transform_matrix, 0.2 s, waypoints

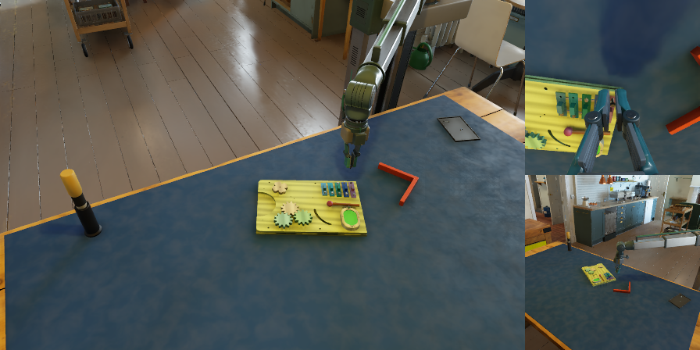R 605 -726 75, 8 -3 -100, 29 96 0, 6. Base. Camera 1315 -1388 872, -66 33 -67, 45 89 0
matrix: -0.953 0.293 0.082 0.605 0.291 0.956 -0.026 -0.726 -0.086 -0.001 -0.996 0.075; gripper: 0.006
base: 0.000 0.000 0.000

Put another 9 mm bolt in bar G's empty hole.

matrix: -0.866 0.462 0.194 0.605 0.450 0.887 -0.102 -0.793 -0.219 -0.001 -0.976 0.061; gripper: 0.007
base: 0.000 0.001 0.000
